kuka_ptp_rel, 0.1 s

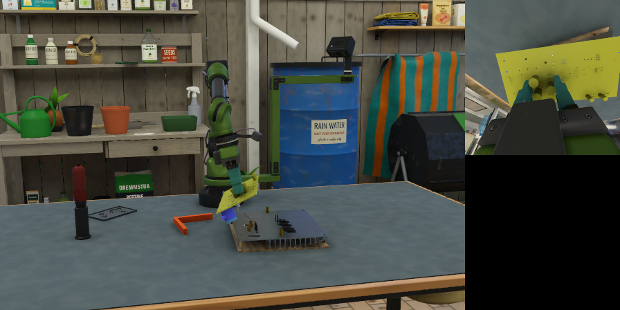R joints 13 24 4 91 -8 74 67, 455 -28 166, 8 21 -97, -98 22 -3, 46. Camera 1863 -316 510, -97 19 -17, 19 98 -1

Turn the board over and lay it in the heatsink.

PTP_REL {A1 -3.87, A2 -0.60, A3 -0.38, A4 0.70, A5 -3.99, A6 0.05, A7 3.91}
GRIP(36.3)
